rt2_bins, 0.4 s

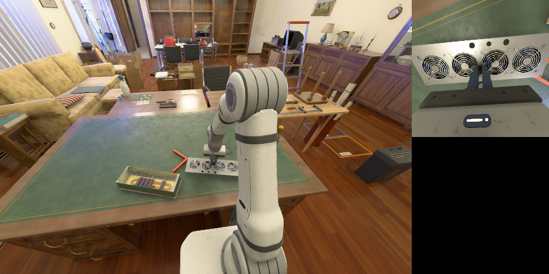R 491 36 79, 1 1 -100, 20 98 1, 8. Base. Camera 7 140 709, 74 -9 -66, -12 -99 0

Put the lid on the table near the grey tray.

0 110 73 112 128 128 132 255 128 128 128
